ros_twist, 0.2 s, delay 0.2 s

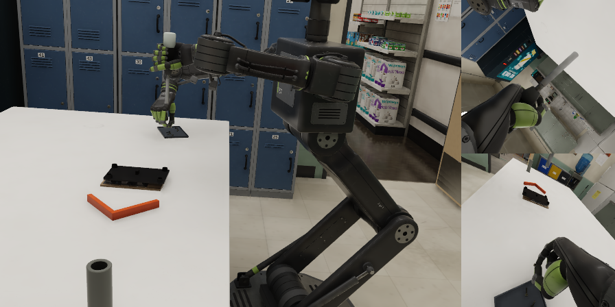R 411 -387 45, -15 10 -98, 58 82 0, 0, tips 18 41 106, 19 53 107, 7 45 64, -10 42 57, -22 41 52. L 497 -137 322, 92 38 -5, -37 91 18, 0, tips 36 -65 102, 20 -37 69, 6 -35 69, -9 -31 67, -21 -29 65. Base. Camera 553 1269 507, -22 -92 -31, -98 21 7

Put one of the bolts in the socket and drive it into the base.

right_twist: {linear: {x: 0.000, y: 0.000, z: 0.000}, angular: {x: 0.00, y: 0.00, z: 0.00}}
right_gripper: {position: 0.000}
right_thumb: {thumb_x: 0.000, thumb_y: 0.000, thumb_z: 0.000}
right_index: {index_x: 0.000, index_y: 0.000, index_z: 0.000}
right_middle: {middle_x: 0.000, middle_y: 0.000, middle_z: 0.000}
right_ring: {ring_x: 0.000, ring_y: 0.000, ring_z: 0.000}
right_little: {little_x: 0.000, little_y: 0.000, little_z: 0.000}
left_twist: {linear: {x: 0.000, y: 0.000, z: 0.000}, angular: {x: 0.00, y: 0.00, z: 0.00}}
left_gripper: {position: 0.000}
left_thumb: {thumb_x: 0.000, thumb_y: 0.000, thumb_z: 0.000}
left_index: {index_x: 0.003, index_y: 0.000, index_z: 0.005}
left_middle: {middle_x: 0.000, middle_y: 0.000, middle_z: 0.000}
left_ring: {ring_x: 0.006, ring_y: 0.000, ring_z: 0.000}
left_little: {little_x: 0.000, little_y: 0.000, little_z: 0.000}
cmd_vel: {linear: {x: 0.000, y: 0.000}, angular: {z: 0.00}}
